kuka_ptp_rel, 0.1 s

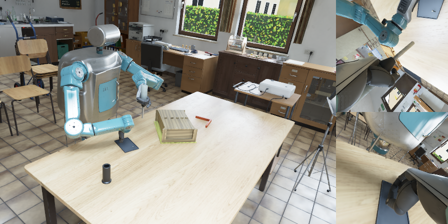R joints 32 34 -46 106 79 -89 -74, 312 -125 15, -6 0 -100, -56 83 3, 0, tips 18 39 106, 20 51 107, 6 45 66. L joints 72 14 -71 118 24 -63 -45, 495 -107 305, 94 -20 -27, 27 92 28, 0, tips 36 -63 103, 19 -34 72, 5 -35 71. Torso joints 289. Base. Camera 1003 -1303 841, -30 87 -40, 93 36 10

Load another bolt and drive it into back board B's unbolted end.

R: PTP_REL {A1 -0.67, A2 0.12, A3 1.15, A4 -0.06, A5 1.40, A6 1.63, A7 -3.92}
